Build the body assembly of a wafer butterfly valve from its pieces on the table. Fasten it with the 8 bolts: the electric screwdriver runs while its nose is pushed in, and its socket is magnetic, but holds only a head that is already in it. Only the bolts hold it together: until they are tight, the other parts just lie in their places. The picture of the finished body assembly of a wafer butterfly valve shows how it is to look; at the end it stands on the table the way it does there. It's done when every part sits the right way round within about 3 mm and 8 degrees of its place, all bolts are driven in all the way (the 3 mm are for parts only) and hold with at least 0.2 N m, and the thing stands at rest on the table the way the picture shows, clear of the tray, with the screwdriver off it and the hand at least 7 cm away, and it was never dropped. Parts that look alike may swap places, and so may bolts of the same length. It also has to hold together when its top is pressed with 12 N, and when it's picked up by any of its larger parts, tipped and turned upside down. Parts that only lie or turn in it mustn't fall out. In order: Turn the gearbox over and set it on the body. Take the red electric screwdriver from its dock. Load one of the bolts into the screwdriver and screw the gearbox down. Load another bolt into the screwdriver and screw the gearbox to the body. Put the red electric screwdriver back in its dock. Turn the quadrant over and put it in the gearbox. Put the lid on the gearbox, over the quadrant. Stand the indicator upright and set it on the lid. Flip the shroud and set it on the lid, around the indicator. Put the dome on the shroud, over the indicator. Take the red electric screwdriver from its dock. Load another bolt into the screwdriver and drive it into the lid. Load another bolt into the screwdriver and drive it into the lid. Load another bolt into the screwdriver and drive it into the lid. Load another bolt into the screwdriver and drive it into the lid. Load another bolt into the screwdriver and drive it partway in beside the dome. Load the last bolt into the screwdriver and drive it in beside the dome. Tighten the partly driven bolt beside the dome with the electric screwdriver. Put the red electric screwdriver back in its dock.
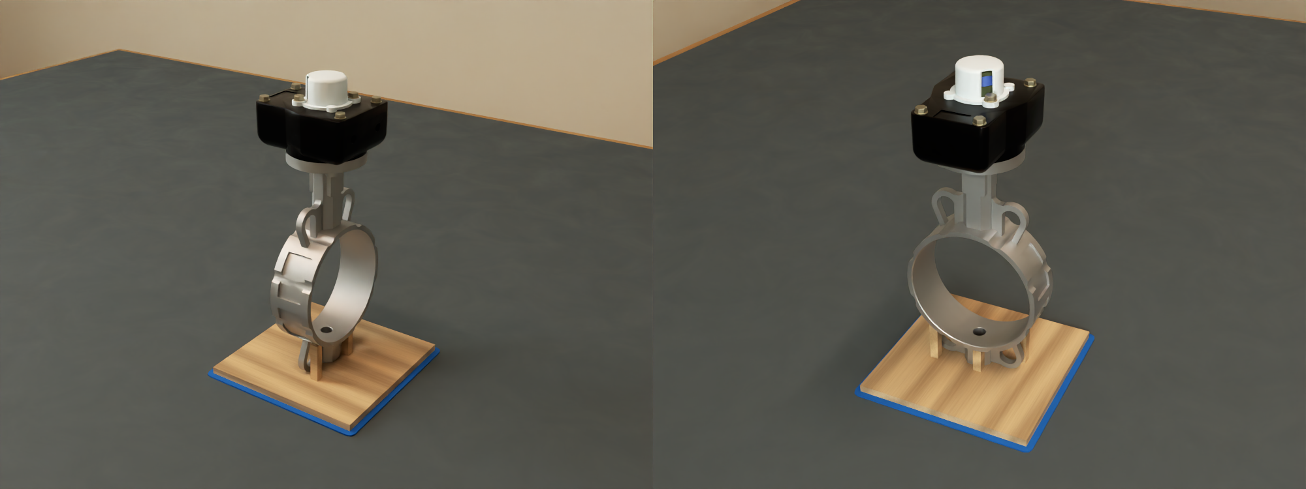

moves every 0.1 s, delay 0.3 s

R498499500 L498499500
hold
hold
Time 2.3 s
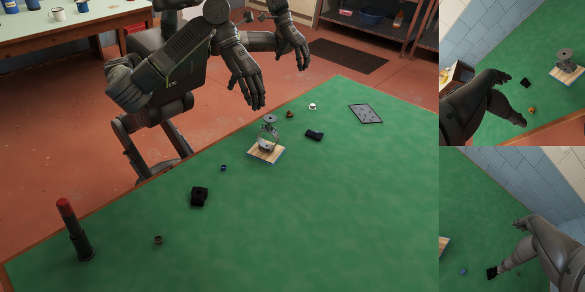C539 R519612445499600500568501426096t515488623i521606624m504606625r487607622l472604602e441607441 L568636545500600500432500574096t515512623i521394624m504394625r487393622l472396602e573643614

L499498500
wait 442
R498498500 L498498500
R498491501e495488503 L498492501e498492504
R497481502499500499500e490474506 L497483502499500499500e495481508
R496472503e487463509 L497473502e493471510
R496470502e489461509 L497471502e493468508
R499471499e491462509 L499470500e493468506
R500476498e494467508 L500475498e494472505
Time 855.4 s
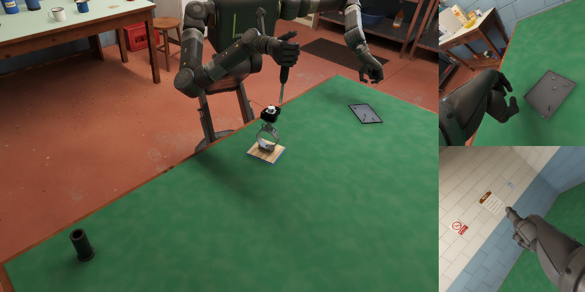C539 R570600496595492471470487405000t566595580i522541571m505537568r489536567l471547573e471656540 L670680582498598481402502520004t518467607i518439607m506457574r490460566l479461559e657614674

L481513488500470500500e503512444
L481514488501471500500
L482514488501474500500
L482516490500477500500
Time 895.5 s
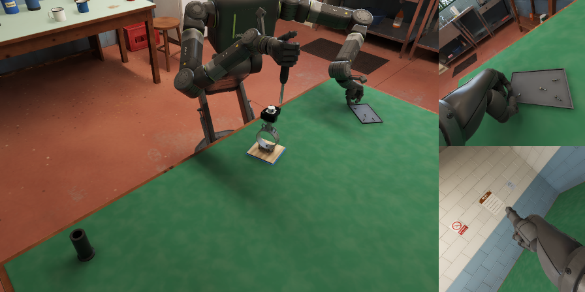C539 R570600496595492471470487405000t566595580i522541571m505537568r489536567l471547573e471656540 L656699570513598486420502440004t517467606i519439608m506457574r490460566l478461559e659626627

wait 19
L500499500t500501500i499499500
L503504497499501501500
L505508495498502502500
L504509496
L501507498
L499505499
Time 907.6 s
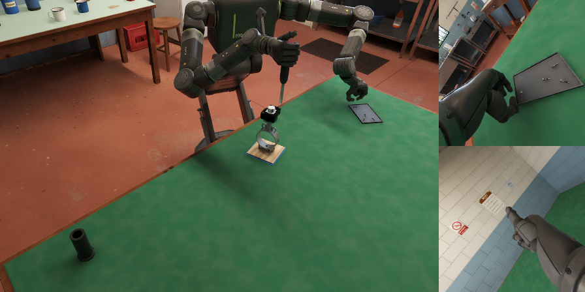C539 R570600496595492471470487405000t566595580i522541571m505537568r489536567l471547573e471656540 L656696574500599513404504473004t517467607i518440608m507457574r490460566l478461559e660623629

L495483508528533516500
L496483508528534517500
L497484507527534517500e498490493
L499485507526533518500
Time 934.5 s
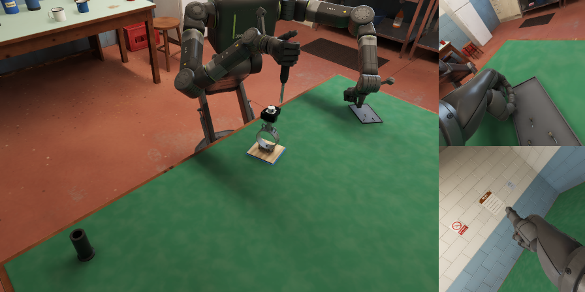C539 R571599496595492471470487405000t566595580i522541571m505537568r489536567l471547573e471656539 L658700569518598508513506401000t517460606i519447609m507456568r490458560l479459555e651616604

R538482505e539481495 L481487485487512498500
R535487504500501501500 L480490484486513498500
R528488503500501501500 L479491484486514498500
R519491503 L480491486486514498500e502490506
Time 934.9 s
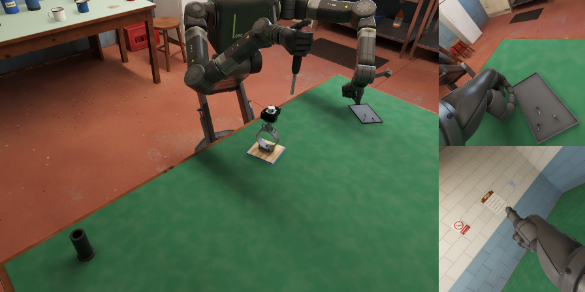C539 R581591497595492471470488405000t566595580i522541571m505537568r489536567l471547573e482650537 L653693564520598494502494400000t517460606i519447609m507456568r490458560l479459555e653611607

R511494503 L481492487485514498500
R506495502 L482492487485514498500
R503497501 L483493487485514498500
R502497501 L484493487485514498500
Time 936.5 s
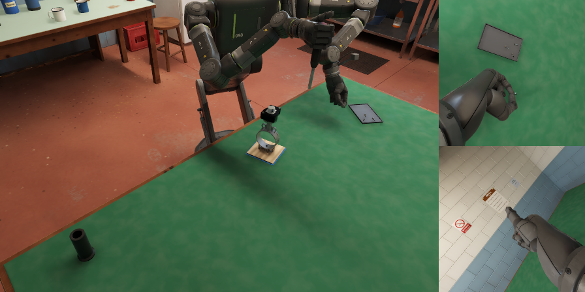C539 R594587499595493470470488406000t566595580i522541571m505537567r489536567l471547573e496644537 L627683538490555417435433463000t518460606i519447609m507456568r490458560l479459555e658608621

L487495487484515498500
L487495487485514498500
L486495486485514498500
L487495486484515498500
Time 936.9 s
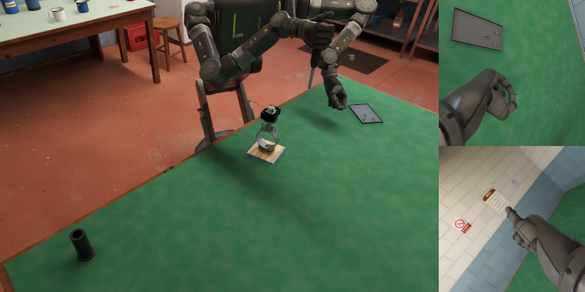C539 R594587498595493470470488406000t566595580i522541571m505537567r489536567l471547573e496644537 L622681533476539411429430489000t518460606i519447609m507456568r490458560l479459555e660612625

L487495486484515498500
L487495486484514498500t500498498
L487494485484514498500
L487494484485514498500
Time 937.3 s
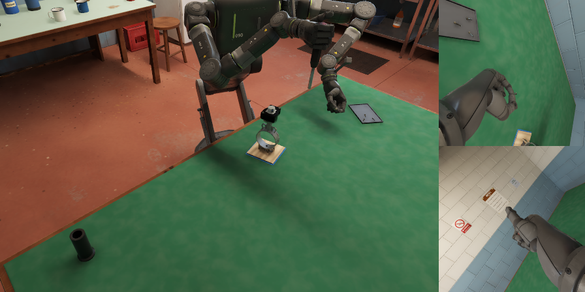C539 R594587498595493470470488406000t566595580i522541571m505537567r489536567l471547573e496644537 L616678526456519412428434522000t518460606i519447609m507456568r490458560l479459555e660618626

L486494484485514498500e496520496
L485494483484514498500
L485494483484515498500
L485494483485514498500
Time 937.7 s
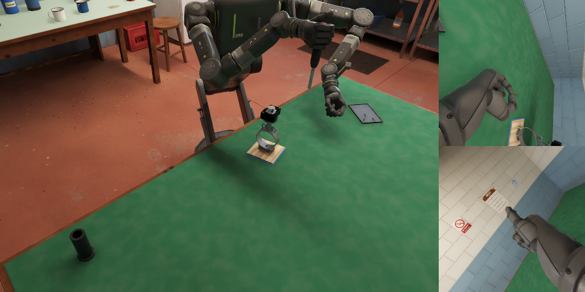C539 R594587498595493470470488406000t566595580i522541571m505537567r489536567l471547573e496644537 L610676520440502420433444549000t518460606i519447609m507456568r490458560l479459555e659625627

L486494484486513498500i500503498e490524490
L485494483485513498500e490515481
Re499498498 L483493482485514497500
L481493481485514498500
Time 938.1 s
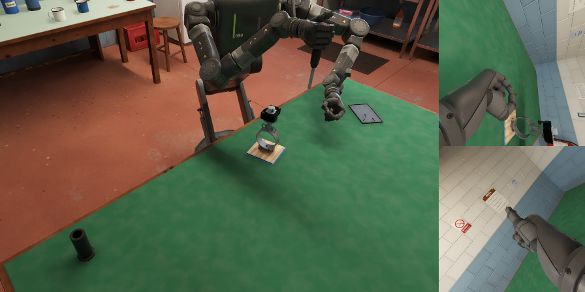C539 R594587498595493470470488406000t566595580i522541571m505537567r489536567l471547573e496644537 L604674513425489435444458572000t517459606i519447609m507456568r490458560l479459555e657636625

L481491480486514498500
L481492481487513498500
L482491482488511498500
L483492485490510499500
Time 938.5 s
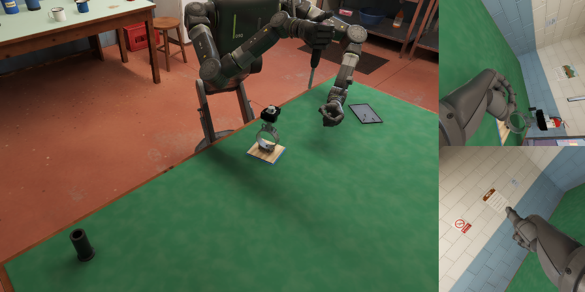C539 R594587498595493470470488406000t566595580i522541571m505537567r489536567l471547573e496644537 L597671506414480454459477588000t517460606i519447609m507456568r490458560l479459555e652640615

L485493487492508499500
L489495491494505499500
L493496494496503499500
L496497497498502499500
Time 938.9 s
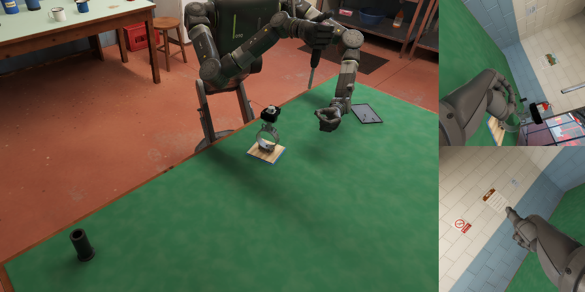C539 R594587498595493470470488406000t566595580i522541571m505537567r489536567l471547573e496644537 L590668499407476472473492596000t517460606i519447609m507456568r490458560l479459555e644640601

L496498498498501500500
L497498499499501500500
hold
hold
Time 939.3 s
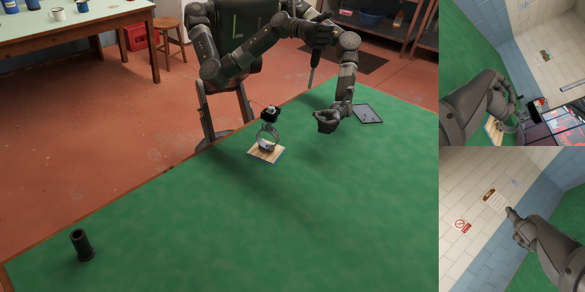C539 R594587498595493470470488406000t566595580i522541571m505537567r489536567l471547573e496644537 L588667497406476477477497597000t517460606i519447609m507456568r490458560l479459555e640640596

Li501503498
hold
hold
hold
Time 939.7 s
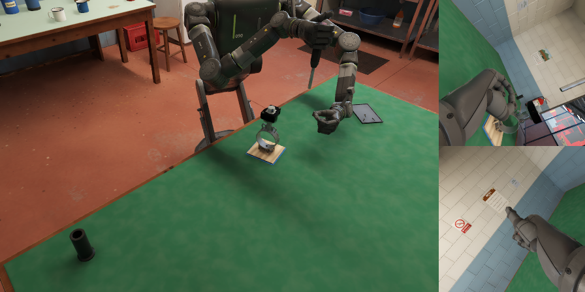C539 R594587498595493470470488406000t566595580i522541571m505537567r489536567l471547573e496644537 L588667497406475478478498598000t517460606i519447609m507456568r490458560l479459555e639640595

Lt500498500
Li500502499
hold
Lt501498499
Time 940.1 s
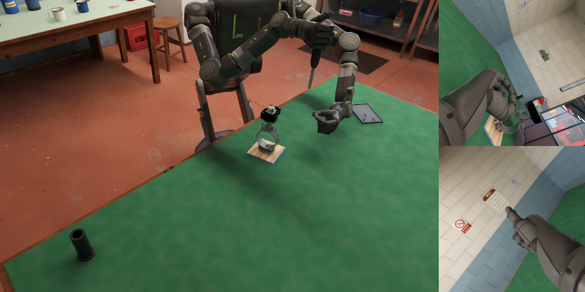C539 R594587498595493470470488406000t566595580i522541571m505537567r489536567l471547573e496644537 L588667497406475478478498598000t517460606i519448608m507456568r490458560l479459555e640640595

hold
hold
hold
hold
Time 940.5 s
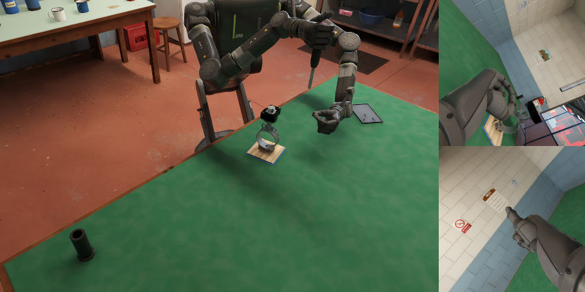C539 R594587498595493470470488406000t566595580i522541571m505537567r489536567l471547573e496644537 L588667497406475478478498598000t517459606i519448608m507456568r490458560l479459555e640640595

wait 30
Lt500498498
hold
hold
hold
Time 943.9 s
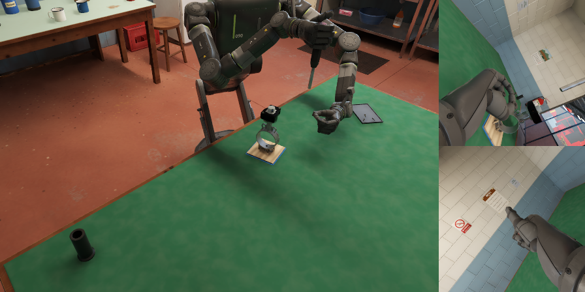C539 R594587498595493470470488406000t566595580i522541571m505537567r489536567l471547573e496644537 L588667497406475478478498598000t518459606i519448608m507456568r490458560l479459555e640640595

hold
hold
hold
hold
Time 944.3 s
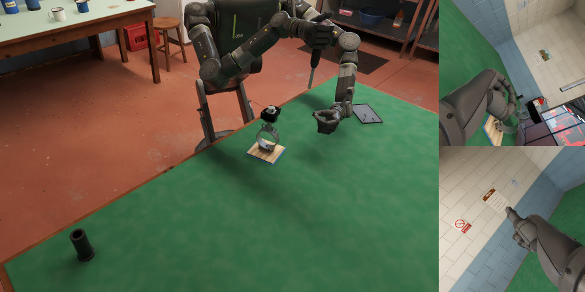C539 R594587498595493470470488406000t566595580i522541571m505537567r489536567l471547573e496644537 L588667497406475478478498598000t518459605i519448608m507456568r490458560l479459555e640640595

hold
hold
Lt501498499
hold
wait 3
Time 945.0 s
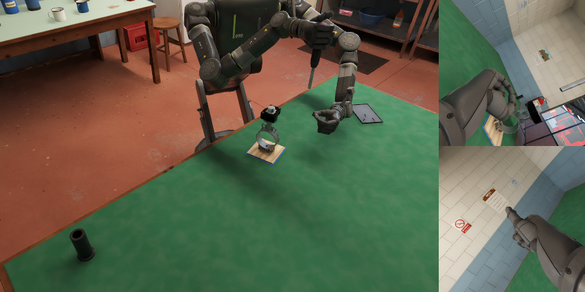C539 R594587498595493470470488406000t566595580i522541571m505537567r489536567l471547573e496644537 L588667497406475478478498598000t518459605i519448608m507456568r490458560l479459555e640640595

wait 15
Lt500498500
hold
hold
hold
hold
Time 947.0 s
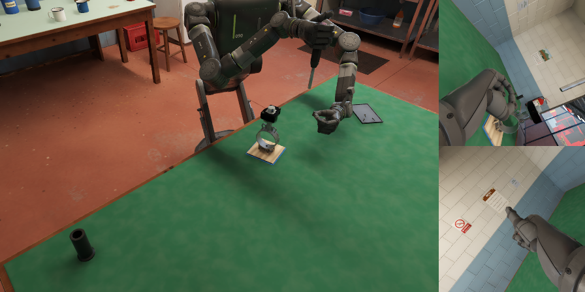C539 R594587498595493470470488406000t566595580i522541571m505537567r489536567l471547573e496644537 L588667497406475478478498598000t518459606i519448608m507456568r490458560l479459555e640640595

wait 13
R501501501
R505507499499502501500
R511515498499504501500
R517522497498507501500e515510509
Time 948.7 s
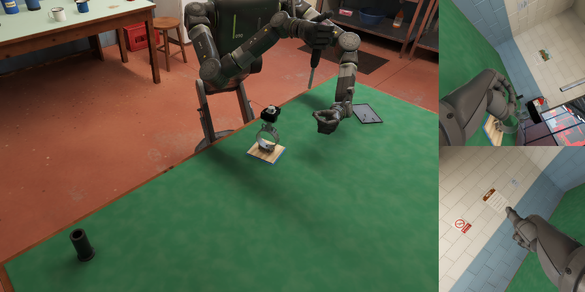C539 R594587498595493470470488406000t566595580i522541571m505537567r489536567l471547573e496644537 L588667497406475478478498598000t518459606i519448608m507456568r490458560l479459555e640640595

R519527497497508501500
R517529497497508501500e515510511
R512529498498507501500e508508508 Lt500498498
R506527499
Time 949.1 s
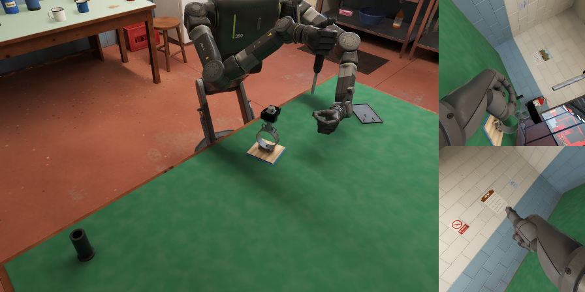C539 R599593497594493466465486407000t566595580i522541571m505537567r489536567l471547573e500646539 L588667497406475478478498598000t518459606i519448608m507456568r490458560l479459555e640640595

R502523499499502501500
R499514500 L498499500t501498499
R499507501
R498504501e498501500
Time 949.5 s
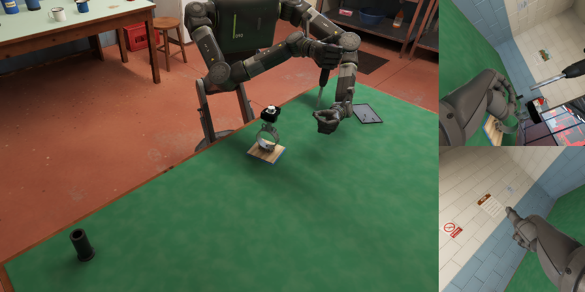C539 R605605496590493457457483412000t566595580i522541571m505537567r489536567l471547573e504651543 L588667497406475478478498598000t518459606i519448608m507456568r490458560l479459555e639640595

R499502501
R498500501 L499498501
hold
hold
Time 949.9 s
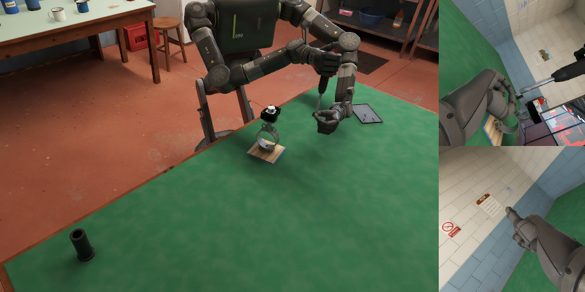C539 R605610496590493457456482412000t566595580i522541571m505537567r489536567l471547573e503654544 L587667497406475478478498598000t518459606i519448608m507456568r490458560l479459555e639640595

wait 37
R499498500
R499499500 Lt500498499
R500500500
R499501501
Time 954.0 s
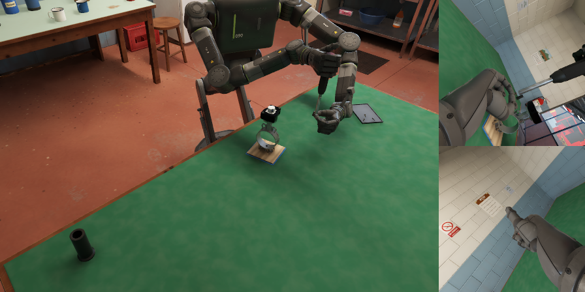C539 R605610496590493457456482412000t566595580i522541571m505537567r489536567l471547573e503654544 L588667497406475478478498598000t518459606i519448608m507456568r490458560l479459555e639640595

R499501501
R498501501
hold
R499499501
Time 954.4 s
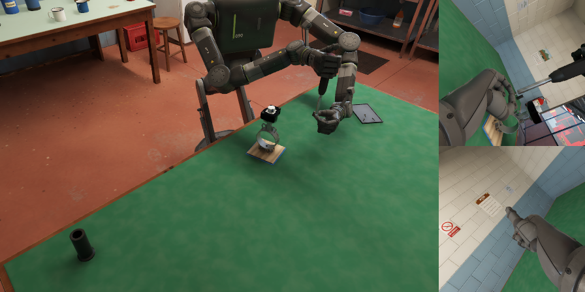C539 R605611495590493457456482412000t566595580i522541571m505537567r489536567l471547573e503654544 L588667497406475478478498598000t518459606i519448608m507456568r490458560l479459555e639640595

hold
hold
R498499502
hold
hold
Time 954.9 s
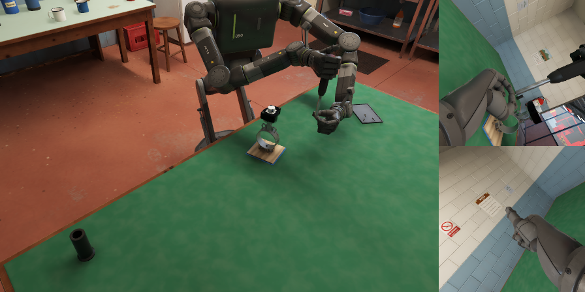C539 R605612495590493457456482412000t566595580i522541571m505537567r489536567l471547573e503654545 L588667497406475478478498598000t518459606i519448608m507456568r490458560l479459555e639640595

R498499500
hold
R498499499
R499499500
R499499501
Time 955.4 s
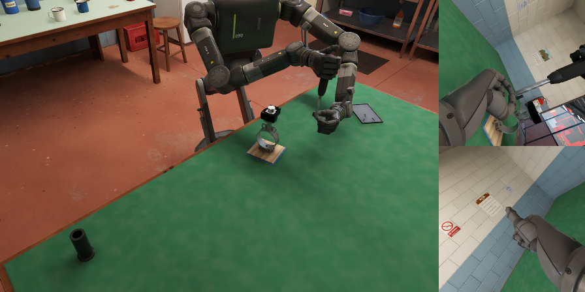C539 R605612495590493457456482412000t566595580i522541571m505537567r489536567l471547573e503655545 L588667497406475478478498598000t518459606i519448608m507456568r490458560l479459555e639640595

R499499502
hold
R499499501
hold
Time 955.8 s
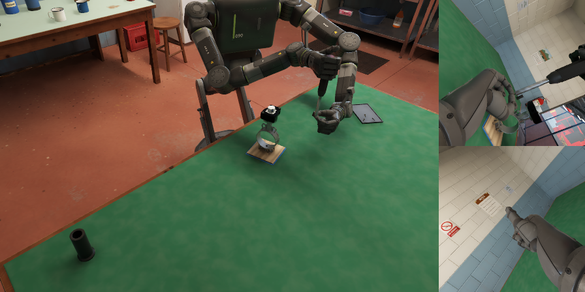C539 R605612495590493457456482412000t566595580i522541571m505537567r489536567l471547573e503655545 L588667497406475478478498598000t518459606i519448608m507456568r490458560l479459555e639640595

R499498501
R499496501
R498493501
R498491502e501494497
R499491502
R499494501
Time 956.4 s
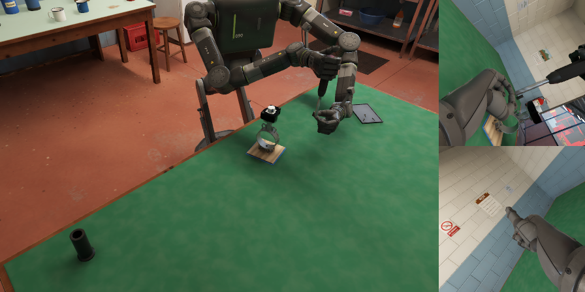C539 R605613495590493457456482412000t566595580i522541571m505537567r489536567l471547573e503655545 L588667497406475478478498598000t518459606i519448608m507456568r490458560l479459555e639640595

R499497500501500500500
hold
hold
hold
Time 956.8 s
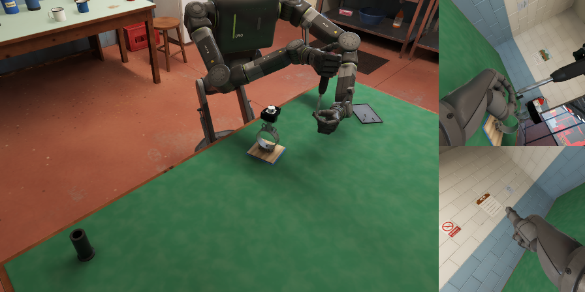C539 R605610496590492457456482412000t566595580i522541571m505537567r489536567l471547573e503653544 L588667497406475478478498598000t518459606i519448608m507456568r490458560l479459555e639640595

hold
hold
hold
hold
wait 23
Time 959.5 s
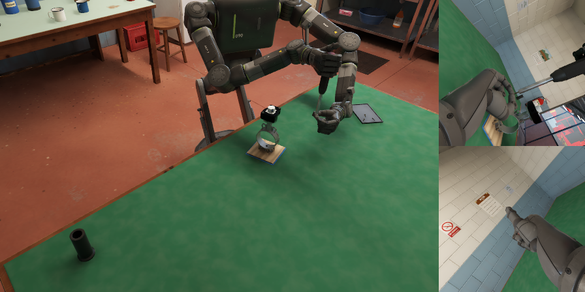C539 R605610495590493457456482412000t566595580i522541571m505537567r489536567l471547573e503653544 L588667497406475478478498598000t518459606i519448608m507456568r490458560l479459555e639640595

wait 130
Lt500499500
Li500501500
Lt500501500i500499500
hold
Lt500502500i500498500
Lt500508501i499492500m500500502r500500502l500500502
L499499501t500506500r500502503
Lm499499503r500502503
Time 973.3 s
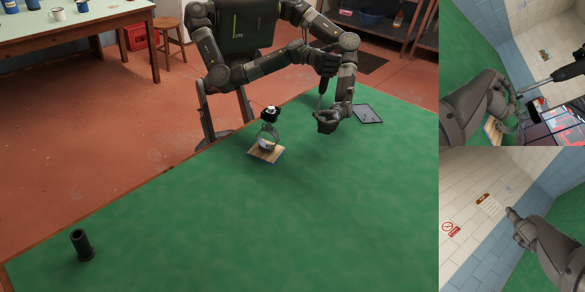C539 R605610495590493457456483412000t566595580i522541571m505537567r489536567l471547573e503653544 L588667497406475478478498598000t518460606i519447608m507456568r490458560l479459555e639640595

Lm499500504r500501503l500500502
R498492501 Lm500500502
R498485501 Lm500500502
R496474502 Lm500500502r500500501l500501502
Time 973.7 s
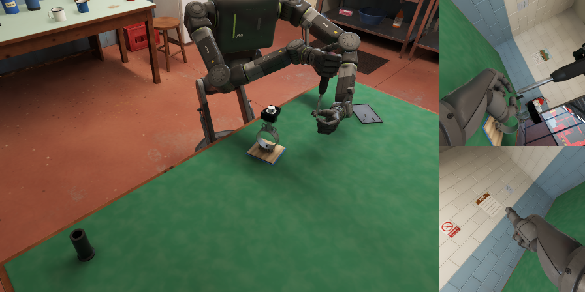C539 R605610495590492457456483412000t566595580i522541571m505537567r489536567l471547573e504653544 L588667497406475478478498598003t518466606i518440608m506456570r490460564l479459557e639640595

R492468502500499501500e499484491
R479467503501497500500 Ll500501501
R464472504502496500500e472493486
R452481505502495500500
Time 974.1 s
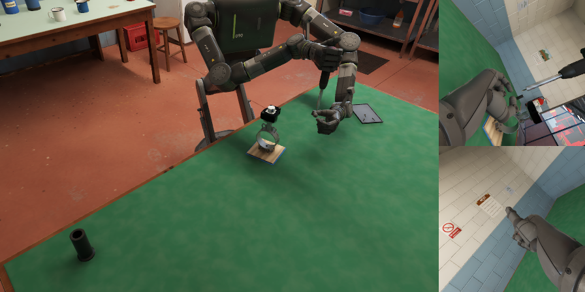C539 R605604496590492457456483412000t566595580i522541571m505537567r489536567l471547573e504651543 L588667497406475478478498598004t518466606i518439608m506456573r490460565l479460559e639640595

R448488506502495500500e453503490
R448495505502495499500
R450496505502494499500e450505496
R455500505502495500500
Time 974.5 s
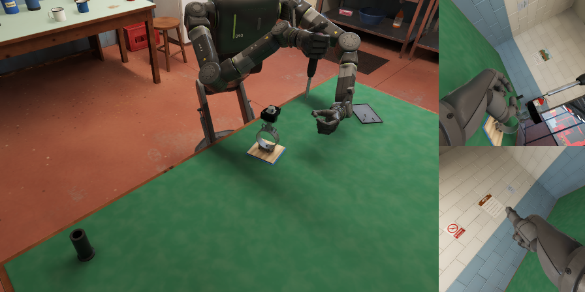C539 R590594497592493462461485409000t566595580i522541571m505537567r489536567l471547573e495648538 L587667497406475478478498598004t518466606i518439608m506456574r490460566l479461560e639640595

R459502505501496500500e455503501
R469507504501497500500 L499498501499500500500
R477511504i500501496
R488512503
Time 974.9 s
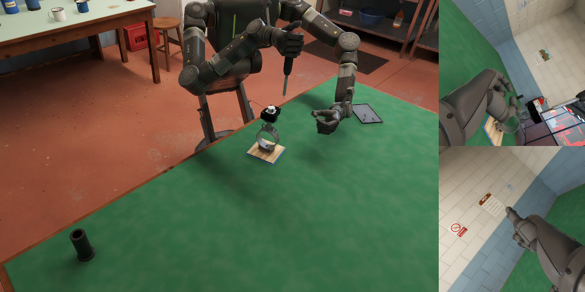C539 R573594499594492468467488406000t566595580i522541571m505537567r489536567l471547573e476651537 L587667497406476478478498598004t518466606i518439608m506456574r490460566l479461560e639640595

R495509502
R500505501
R500504501
hold
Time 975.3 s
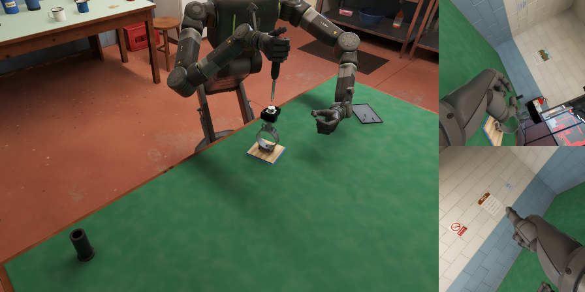C539 R563598500595492470469489405000t566595580i522541570m505537567r489536567l471547573e465654539 L587667497406475478478498598004t518466606i518439608m506456574r490460566l479461560e639641595

R499500501
hold
hold
hold
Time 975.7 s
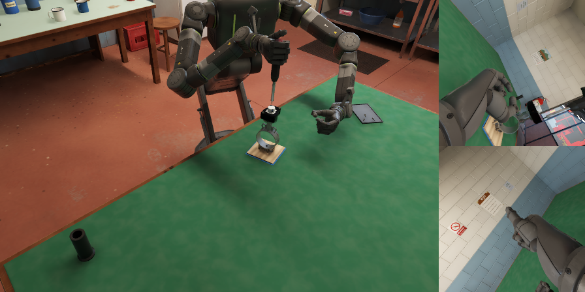C539 R563600500595492470469489405000t566595580i522541570m505537567r489536567l471547573e464656540 L587667497406475478478498598004t518466606i518439608m506456574r490460566l479461560e639641595

hold
hold
hold
hold
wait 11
